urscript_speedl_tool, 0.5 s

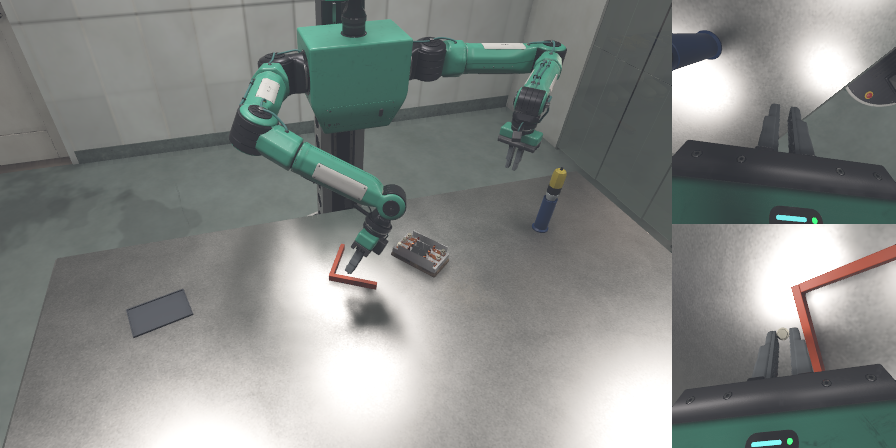R 35 868 839, -45 87 -19, 35 37 86, 14. L 533 791 1194, 0 100 0, -77 -1 64, 11. Base. Camera 943, 0 65 76, 100 1 0

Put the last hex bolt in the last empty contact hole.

speedl(in_tool([-0.149, 0.113, -0.111, 0.16, -0.14, -1.17]), a=5) # right
rq_move(234) # right
speedl(in_tool([0.000, 0.000, 0.000, 0.00, 0.00, 0.00]), a=5) # left
rq_move(230) # left
set_base([0.000, 0.000, 0.000])
